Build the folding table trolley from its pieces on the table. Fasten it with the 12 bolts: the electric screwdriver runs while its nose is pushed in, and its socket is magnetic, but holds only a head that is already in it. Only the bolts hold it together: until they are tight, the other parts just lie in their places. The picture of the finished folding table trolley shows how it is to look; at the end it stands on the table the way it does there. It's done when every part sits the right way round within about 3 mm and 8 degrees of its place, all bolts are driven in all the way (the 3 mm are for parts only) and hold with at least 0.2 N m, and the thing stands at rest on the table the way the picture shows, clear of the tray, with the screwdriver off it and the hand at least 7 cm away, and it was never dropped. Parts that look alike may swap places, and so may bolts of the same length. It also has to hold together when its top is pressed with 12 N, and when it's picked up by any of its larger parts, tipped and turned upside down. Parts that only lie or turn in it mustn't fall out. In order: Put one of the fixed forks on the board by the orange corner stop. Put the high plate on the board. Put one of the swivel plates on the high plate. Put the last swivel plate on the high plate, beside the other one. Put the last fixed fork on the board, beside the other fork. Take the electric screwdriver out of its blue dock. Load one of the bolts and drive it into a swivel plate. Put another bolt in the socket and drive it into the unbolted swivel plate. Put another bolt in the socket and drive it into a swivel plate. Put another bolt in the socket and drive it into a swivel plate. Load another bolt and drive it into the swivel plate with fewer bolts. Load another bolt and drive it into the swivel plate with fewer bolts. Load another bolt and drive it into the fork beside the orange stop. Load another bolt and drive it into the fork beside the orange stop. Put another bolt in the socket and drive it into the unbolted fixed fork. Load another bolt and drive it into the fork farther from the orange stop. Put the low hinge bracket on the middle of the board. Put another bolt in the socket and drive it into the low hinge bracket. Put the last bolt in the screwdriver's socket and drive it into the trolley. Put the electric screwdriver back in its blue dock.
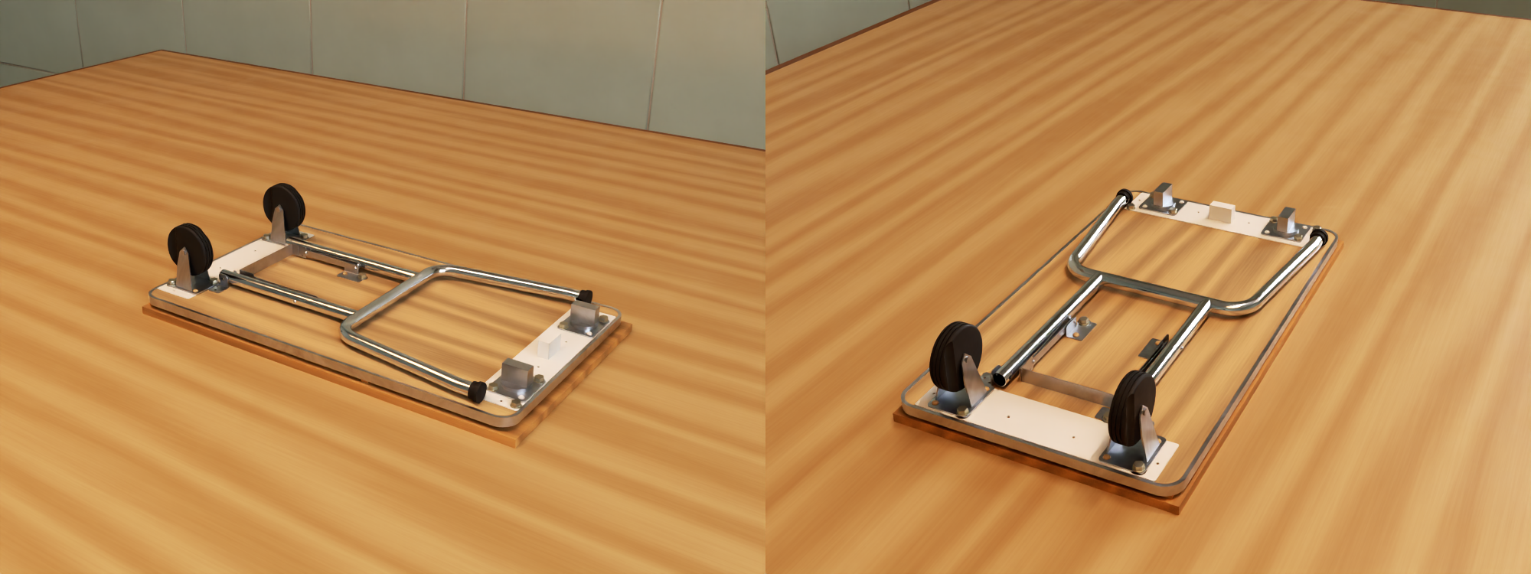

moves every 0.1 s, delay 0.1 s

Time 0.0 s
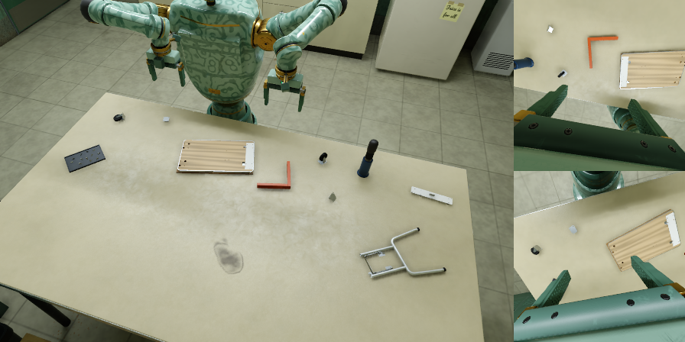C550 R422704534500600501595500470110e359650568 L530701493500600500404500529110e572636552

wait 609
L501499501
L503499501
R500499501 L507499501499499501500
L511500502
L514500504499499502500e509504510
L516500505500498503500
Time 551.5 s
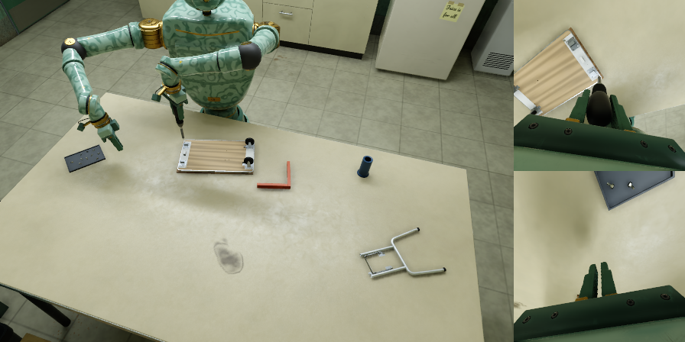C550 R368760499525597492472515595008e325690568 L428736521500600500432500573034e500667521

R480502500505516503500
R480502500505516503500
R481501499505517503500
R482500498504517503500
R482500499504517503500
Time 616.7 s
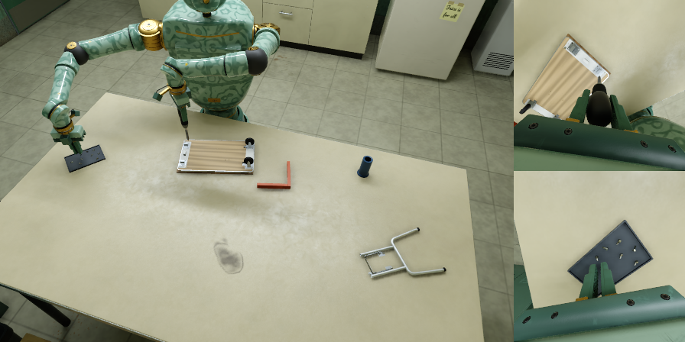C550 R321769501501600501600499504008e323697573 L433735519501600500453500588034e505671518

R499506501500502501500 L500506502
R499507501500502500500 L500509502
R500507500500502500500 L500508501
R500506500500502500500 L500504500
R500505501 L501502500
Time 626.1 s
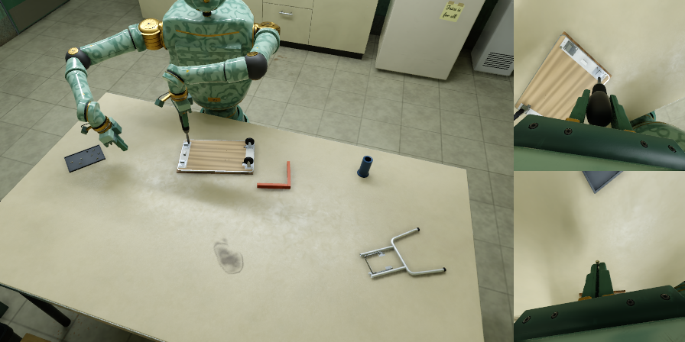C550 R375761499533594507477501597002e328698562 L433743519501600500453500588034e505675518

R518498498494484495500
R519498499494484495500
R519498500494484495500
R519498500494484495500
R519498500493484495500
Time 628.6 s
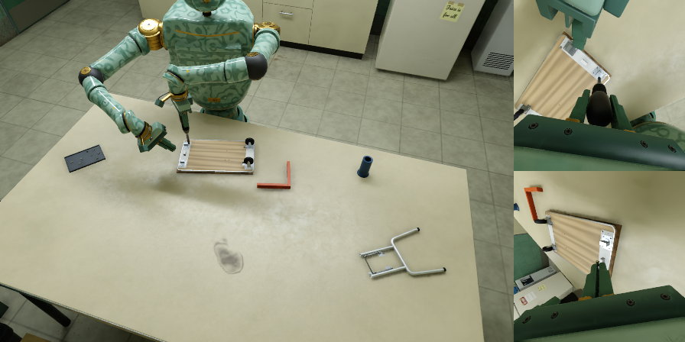C550 R425758497562577513429563469002e344707544 L433743519501600500453500588034e505676518

R518500499489487494500
R519501498489487494500
R518501499489487494500
R519500500488487494500
R519500499488487494500
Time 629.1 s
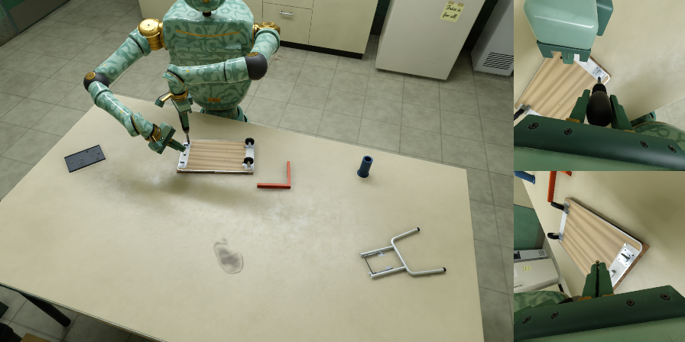C550 R434758497567573514447560440002e349711540 L433743519501600500453500588034e505676518

R519500498488487494500
R518500498488487494500
R518500499488488494500
R519500498488488494500
R518501497488488494500
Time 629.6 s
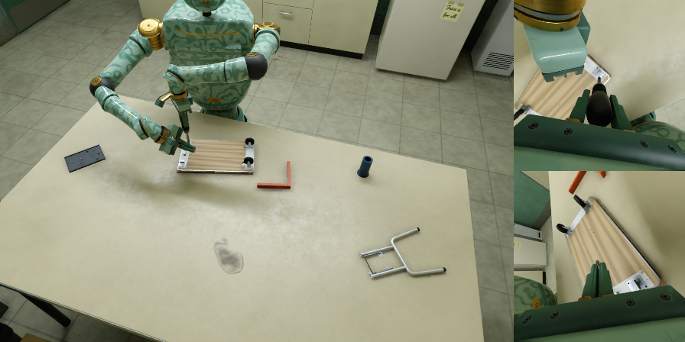C550 R445759496572568515471549418002e354714537 L433743519501600500453500588034e505676518

R519501499487488493500
R519501500487489493500
R518501500488489494500
R518502500487489494500
R519503499487489493500
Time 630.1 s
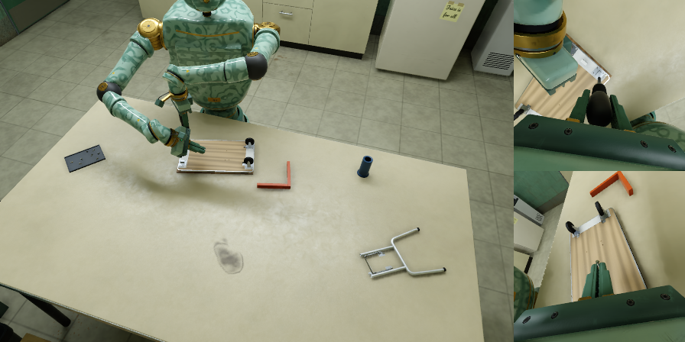C550 R455759495576563517496530405002e361718535 L433743519501600500453500588034e505676518

R519502499487489493500
R518504499488490494500
R517507500489492495500
R516511500492494496500
R514515501494496497500
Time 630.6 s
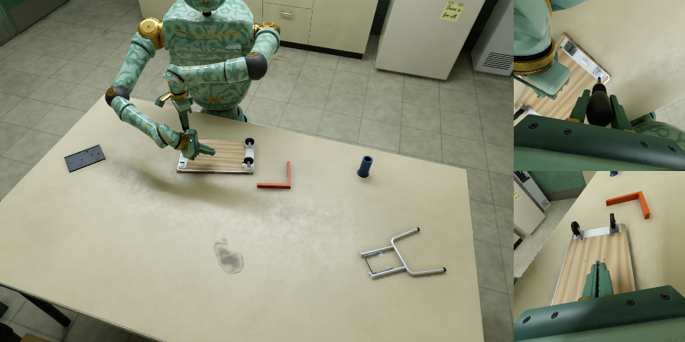C550 R464762494580558518517507402002e368723533 L433743519501600500453500588034e505676518

R510518501497498499500
R507517501
R504510501
hold
R500500500
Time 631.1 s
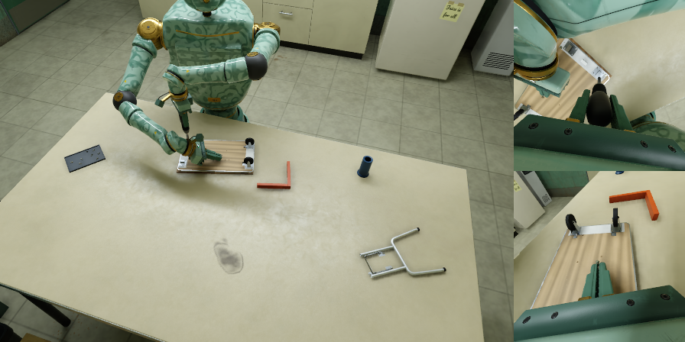C550 R470770495581556518521501402002e374727534 L433743519501600500453500588034e505676518

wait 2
R500502500
R500505501
R500505501
R500503500
R500503500
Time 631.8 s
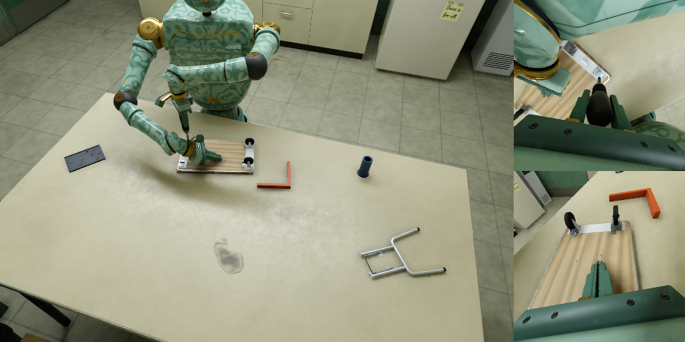C550 R470771495581556518521501402002e374728534 L433743519501600500453500588034e505676518

hold
hold
hold
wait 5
L500504500
hold
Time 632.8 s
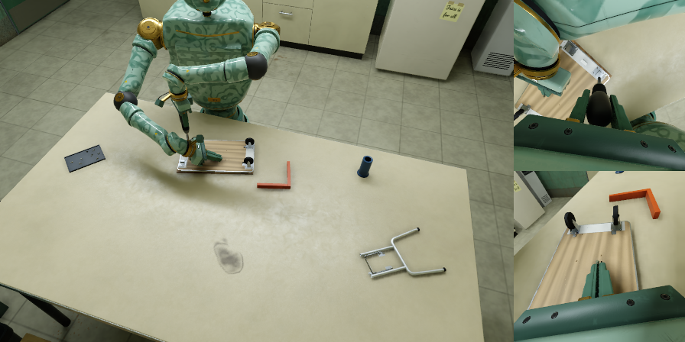C550 R470771495581556518521501402002e374728534 L433743519501600500453501588034e505676518

hold
hold
hold
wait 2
L500504501
hold
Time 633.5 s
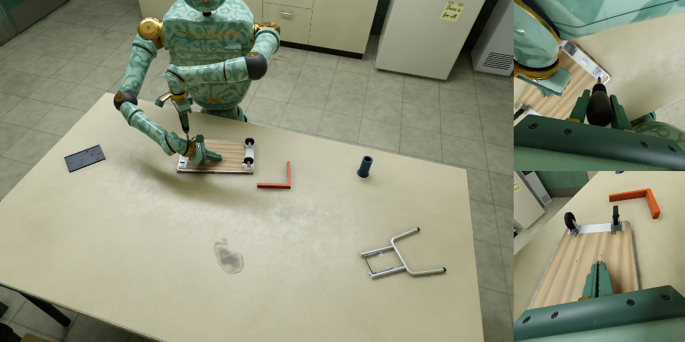C550 R470771495581556518521501402002e374728534 L433743519501600500453501588034e505676518

hold
hold
L500505500
hold
hold
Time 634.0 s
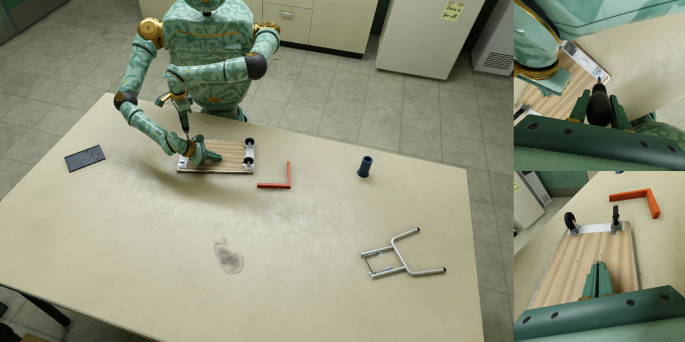C550 R470771495581556518521501402002e374728534 L433743519501600500453501588034e505676518

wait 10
L499505501
hold
L500505501
hold
hold
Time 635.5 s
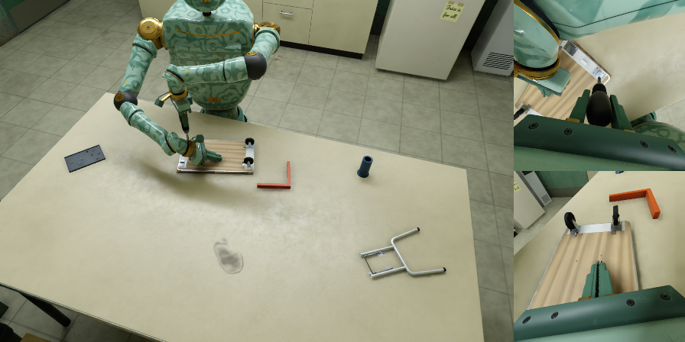C550 R470771495581556518521501402002e374728534 L433743519501600499453501588034e504675518

hold
L500506500
hold
L500505500
hold
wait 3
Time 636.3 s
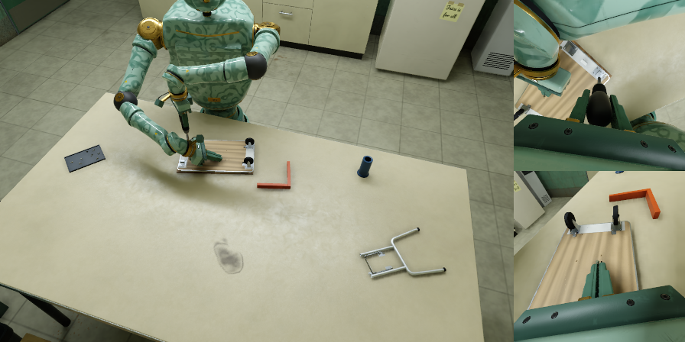C550 R470771495581556518521501402002e374728534 L433743519501600500453501588034e505676518

hold
hold
L500506500
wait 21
L500505500
L500503500
L499500500
L499495500
L499491501
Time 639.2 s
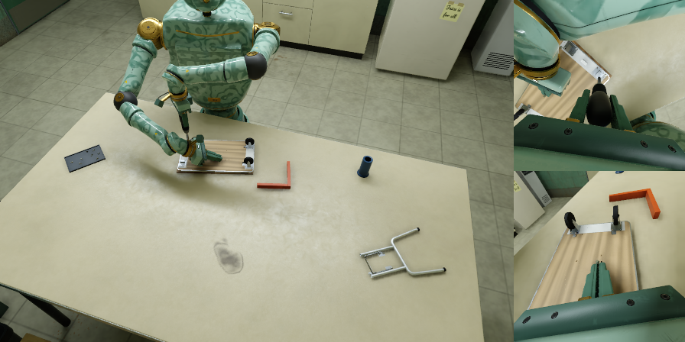C550 R470771495581556518521501402002e374728534 L433742519501600500453501588034e505675518

L501484500500501502500
L505476497501501504500
L511472493502502505500
L517468488502503507500
L524468485503504510500
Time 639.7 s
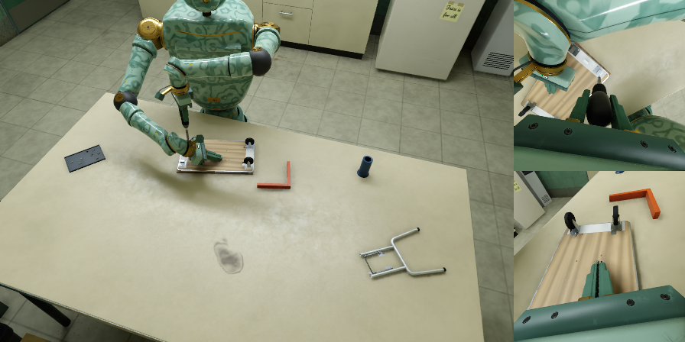C550 R470771495581556518521501402002e374728534 L435733518496600501455497589034e510671518

L529471482503505512500
L532475481503505514500
L532480481503505515500
L533487480503506515500
L535493479503506515500
